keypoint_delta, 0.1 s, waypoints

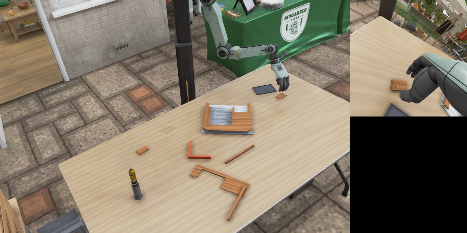R 619 1245 1795, 5 100 2, 26 1 -97, 57, tips 19 18 149, 27 94 150, 5 95 150, -16 95 146. Base. Camera 1331, -6 63 78, 100 10 0

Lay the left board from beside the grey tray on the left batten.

R490502509535499497468500494t500500500i500500500m500500500r500500500 B500500500
